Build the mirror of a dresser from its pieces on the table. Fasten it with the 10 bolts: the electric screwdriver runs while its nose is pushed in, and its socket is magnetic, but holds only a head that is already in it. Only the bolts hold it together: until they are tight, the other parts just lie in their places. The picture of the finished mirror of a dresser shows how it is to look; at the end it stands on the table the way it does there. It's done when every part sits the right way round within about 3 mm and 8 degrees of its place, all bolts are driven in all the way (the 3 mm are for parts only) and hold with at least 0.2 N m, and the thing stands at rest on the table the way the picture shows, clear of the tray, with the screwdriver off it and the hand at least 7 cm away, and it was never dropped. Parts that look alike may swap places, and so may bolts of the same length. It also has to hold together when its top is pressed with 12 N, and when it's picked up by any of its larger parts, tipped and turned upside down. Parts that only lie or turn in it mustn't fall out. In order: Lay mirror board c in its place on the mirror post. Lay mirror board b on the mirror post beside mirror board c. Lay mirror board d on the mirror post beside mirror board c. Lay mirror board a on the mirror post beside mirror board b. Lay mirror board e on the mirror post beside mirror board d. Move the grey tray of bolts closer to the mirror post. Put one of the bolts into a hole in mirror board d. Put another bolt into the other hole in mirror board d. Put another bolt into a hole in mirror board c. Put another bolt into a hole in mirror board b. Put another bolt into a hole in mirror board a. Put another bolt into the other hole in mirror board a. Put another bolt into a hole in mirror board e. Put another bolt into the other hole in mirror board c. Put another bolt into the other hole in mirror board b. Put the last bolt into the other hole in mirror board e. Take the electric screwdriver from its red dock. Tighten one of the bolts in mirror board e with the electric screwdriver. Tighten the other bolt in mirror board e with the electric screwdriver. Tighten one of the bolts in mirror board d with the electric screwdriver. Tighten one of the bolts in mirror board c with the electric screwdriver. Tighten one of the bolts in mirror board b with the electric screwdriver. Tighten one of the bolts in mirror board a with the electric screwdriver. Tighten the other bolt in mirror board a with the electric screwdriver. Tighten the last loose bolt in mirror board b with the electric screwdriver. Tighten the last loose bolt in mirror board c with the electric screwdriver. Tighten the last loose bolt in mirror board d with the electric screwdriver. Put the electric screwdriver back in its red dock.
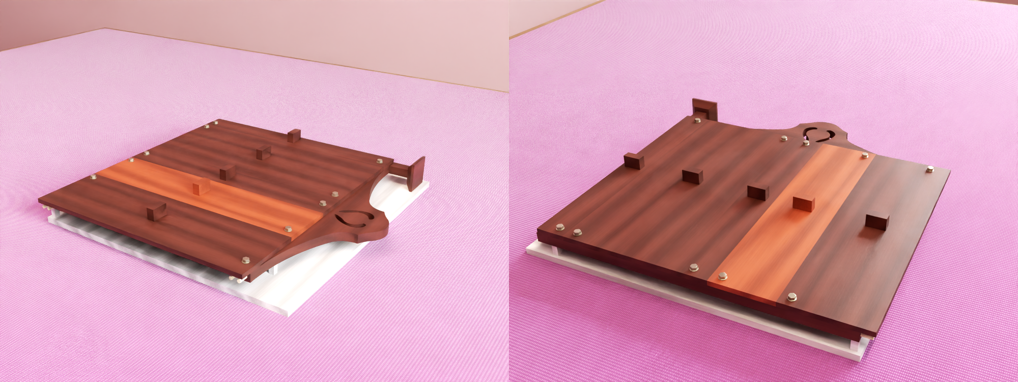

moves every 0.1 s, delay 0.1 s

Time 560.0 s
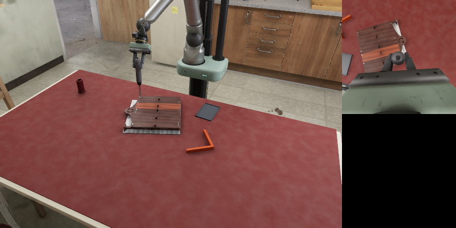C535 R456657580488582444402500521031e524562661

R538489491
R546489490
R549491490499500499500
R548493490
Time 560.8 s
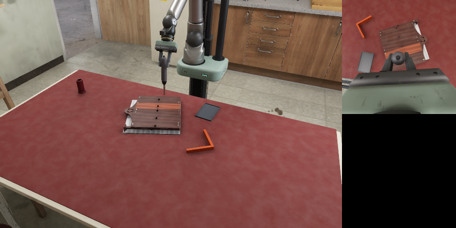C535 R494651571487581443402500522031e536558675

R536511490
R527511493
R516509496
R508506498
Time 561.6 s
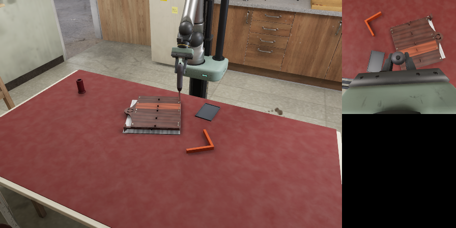C535 R512658565487581443403500523031e538558671

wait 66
R499501500
R499503501
R499503501499500500500
R499502501
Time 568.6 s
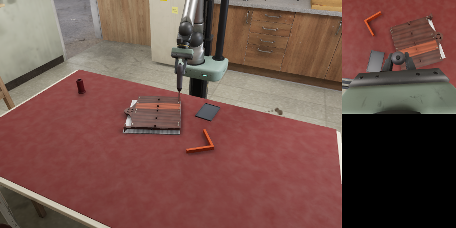C535 R512659565487581443403500523031e538558671

R499503500
R500504500
R500505500
R500505500
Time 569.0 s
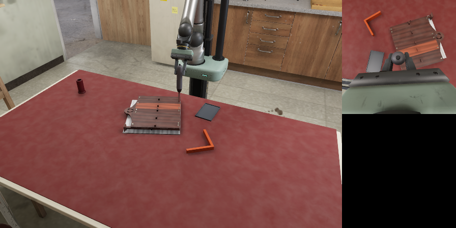C535 R512660566487581443403500523031e538558670

hold
hold
R500504500
hold
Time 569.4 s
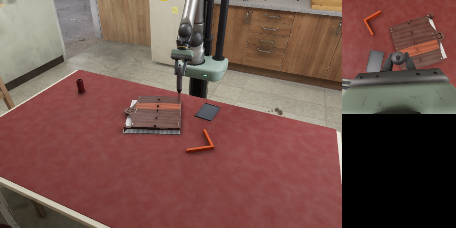C535 R512661566487581443403501523031e538559669

hold
hold
R500504499
hold
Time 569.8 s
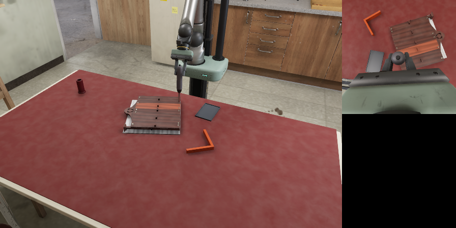C535 R512661566487581443403501523031e538559669

hold
hold
hold
R499504500
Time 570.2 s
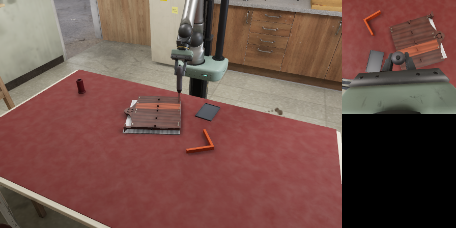C535 R512661566487581443403501522031e537559669

hold
hold
hold
R500504499
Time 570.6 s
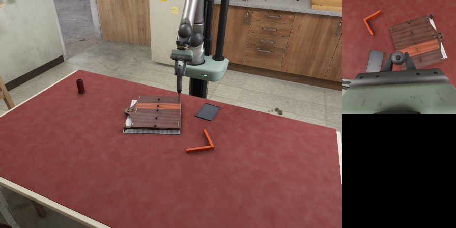C535 R511661566487581443403501523031e537559669

hold
R500504500
R500504500
hold
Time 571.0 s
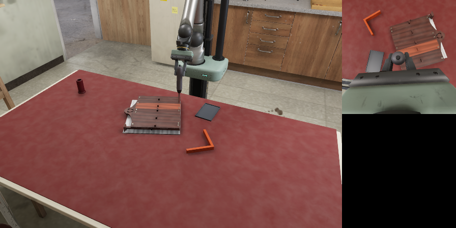C535 R512661566487581443403501523031e537559669

hold
hold
R500504500
hold
